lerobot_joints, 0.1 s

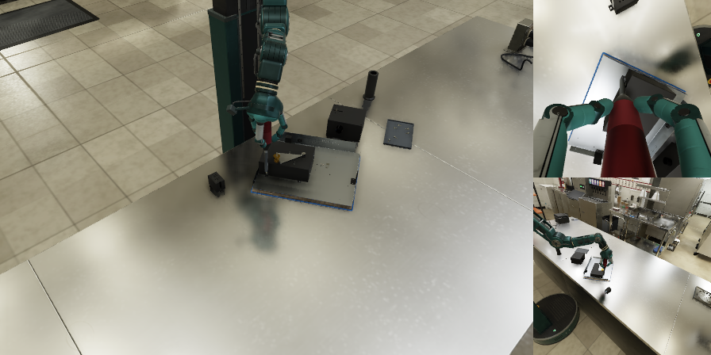R joints 43 31 73 -12 -69 -162, 447 -375 176, -4 4 -100, -48 87 6, 28, tips 0 -20 151, 21 12 152, -19 11 151. Torso joints 783. Base. Camera 1154 -1003 932, -54 48 -69, 67 74 0
{"j1.pos": 43.5, "j2.pos": 31.2, "j3.pos": 72.7, "j4.pos": -11.7, "j5.pos": -68.9, "j6.pos": -162.0, "grip.pos": 19, "thumb_x.pos": 0.0, "thumb_y.pos": -20.4, "thumb_z.pos": 150.9, "index_x.pos": 21.0, "index_y.pos": 12.1, "index_z.pos": 151.7, "middle_x.pos": -19.5, "middle_y.pos": 11.2, "middle_z.pos": 151.3, "t1.pos": 782.5, "forward.pos": 0.0, "left.pos": 0.0, "turn_left.pos": 0.0}

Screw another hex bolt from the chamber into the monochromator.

{"j1.pos": 43.4, "j2.pos": 31.1, "j3.pos": 73.1, "j4.pos": -11.8, "j5.pos": -69.0, "j6.pos": -162.0, "grip.pos": 9, "thumb_x.pos": -2.0, "thumb_y.pos": -0.5, "thumb_z.pos": 140.8, "index_x.pos": -13.0, "index_y.pos": 6.1, "index_z.pos": 132.7, "middle_x.pos": 10.5, "middle_y.pos": -12.8, "middle_z.pos": 126.3, "t1.pos": 782.7, "forward.pos": 0.0, "left.pos": 0.0, "turn_left.pos": 0.0}
